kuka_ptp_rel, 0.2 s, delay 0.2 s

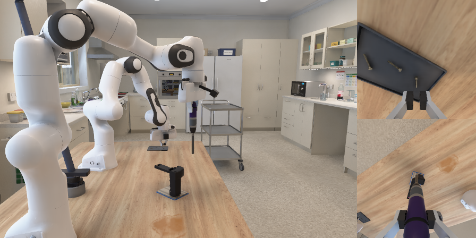R joints 1 -1 31 110 0 70 62, 534 -68 391, 1 -1 -100, -50 -86 0, 30. L joints -61 25 13 138 -17 18 -96, 401 700 39, 0 -1 -100, 90 44 -1, 9. Camera 425 -1118 524, 5 99 -16, 100 -5 0

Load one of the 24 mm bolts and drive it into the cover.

R: GRIP(0.4)
L: PTP_REL {A1 0.08, A2 0.13, A3 -0.10, A4 -0.04, A5 -0.02, A6 -0.08, A7 0.03}
L: GRIP(9.7)
